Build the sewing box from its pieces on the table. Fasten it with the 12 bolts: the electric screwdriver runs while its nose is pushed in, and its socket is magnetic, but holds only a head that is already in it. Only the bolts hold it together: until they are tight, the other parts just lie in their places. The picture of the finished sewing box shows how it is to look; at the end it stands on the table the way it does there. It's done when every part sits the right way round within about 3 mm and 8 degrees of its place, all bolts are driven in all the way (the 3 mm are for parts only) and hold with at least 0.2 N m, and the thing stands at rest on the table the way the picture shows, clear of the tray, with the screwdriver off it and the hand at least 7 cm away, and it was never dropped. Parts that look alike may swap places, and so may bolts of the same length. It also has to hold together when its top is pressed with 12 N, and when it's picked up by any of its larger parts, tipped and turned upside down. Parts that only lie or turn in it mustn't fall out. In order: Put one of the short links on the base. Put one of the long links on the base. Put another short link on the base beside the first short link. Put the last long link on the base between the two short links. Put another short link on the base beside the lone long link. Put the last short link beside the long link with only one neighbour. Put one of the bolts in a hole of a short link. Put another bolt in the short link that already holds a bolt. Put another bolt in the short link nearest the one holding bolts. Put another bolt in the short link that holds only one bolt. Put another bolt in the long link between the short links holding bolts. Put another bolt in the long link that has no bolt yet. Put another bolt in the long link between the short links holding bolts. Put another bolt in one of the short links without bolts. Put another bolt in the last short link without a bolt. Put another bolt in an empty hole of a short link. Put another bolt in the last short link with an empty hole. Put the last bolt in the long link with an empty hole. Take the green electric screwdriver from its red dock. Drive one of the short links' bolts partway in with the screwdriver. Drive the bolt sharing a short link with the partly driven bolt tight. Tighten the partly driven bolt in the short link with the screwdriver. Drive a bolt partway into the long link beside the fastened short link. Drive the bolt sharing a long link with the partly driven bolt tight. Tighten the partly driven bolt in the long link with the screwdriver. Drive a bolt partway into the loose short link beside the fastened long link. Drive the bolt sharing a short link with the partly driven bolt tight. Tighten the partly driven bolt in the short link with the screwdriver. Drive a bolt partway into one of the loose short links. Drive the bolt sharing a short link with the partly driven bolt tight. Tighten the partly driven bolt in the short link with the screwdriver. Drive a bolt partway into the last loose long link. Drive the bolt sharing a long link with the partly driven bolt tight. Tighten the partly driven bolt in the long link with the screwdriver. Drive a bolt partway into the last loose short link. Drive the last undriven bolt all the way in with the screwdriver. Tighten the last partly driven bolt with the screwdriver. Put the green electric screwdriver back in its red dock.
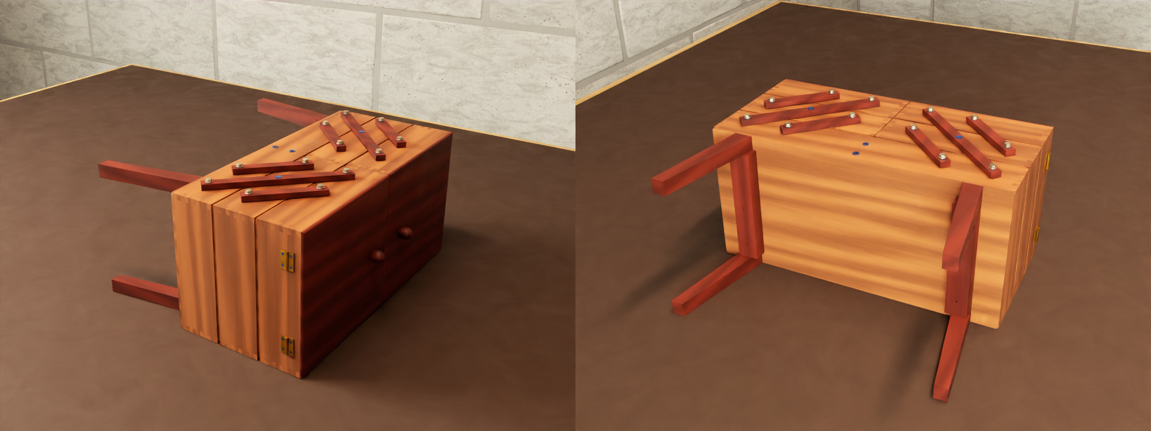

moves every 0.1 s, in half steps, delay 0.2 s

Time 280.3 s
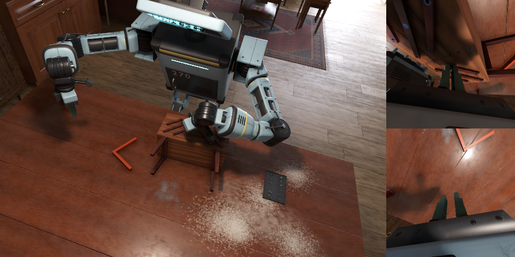C546 R400698450500600501551501414018e382666521 L517714455477586545414504450006e602692438

L500504500501500498515
L500502500501500498506
L500500500
hold
